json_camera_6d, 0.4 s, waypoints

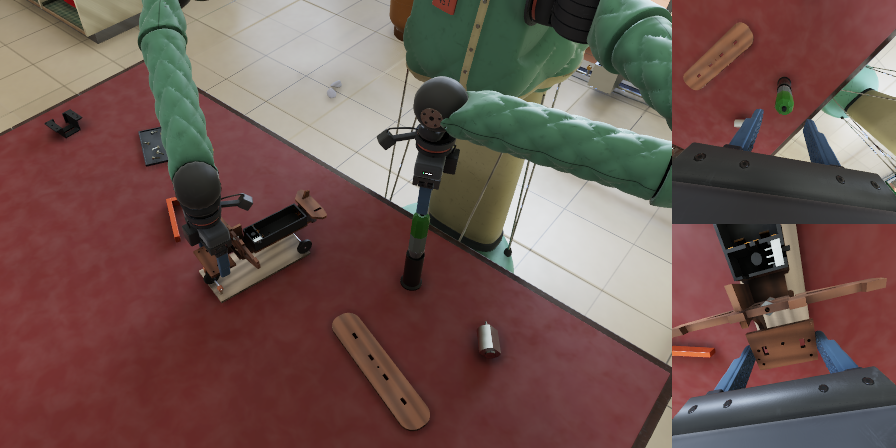R -256 69 1236, 0 67 74, 59 60 -54, 81. L 168 -53 1104, -1 67 74, 27 -71 65, 57. Camera 1057, 0 -67 -74
{"right": {"position": [-0.256, 0.069, 1.236], "rotation": [0.808, -0.434, 0.398, 0.589, 0.601, -0.540], "gripper": 0.081}, "left": {"position": [0.168, -0.053, 1.104], "rotation": [-0.963, -0.202, 0.177, 0.268, -0.713, 0.648], "gripper": 0.057}}

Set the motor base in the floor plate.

{"right": {"position": [-0.256, 0.073, 1.241], "rotation": [0.808, -0.432, 0.401, 0.589, 0.600, -0.541], "gripper": 0.071}, "left": {"position": [0.169, -0.052, 1.104], "rotation": [-0.965, -0.202, 0.167, 0.262, -0.721, 0.641], "gripper": 0.057}}
